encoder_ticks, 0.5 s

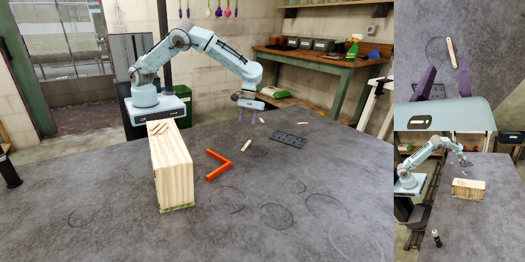R joints -22 54 30 77 -73 79 -79, 591 318 126, 21 -31 -93, -83 -56 0, 46. Torso joints 491. Base. Camera 1272 -188 521, -81 34 -48, 40 91 -2
1802,2663,2385,2920,1215,2951,1146,46,491,0,0,2048

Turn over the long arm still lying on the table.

1706,2713,2306,2884,1144,2994,1198,24,491,0,0,2048
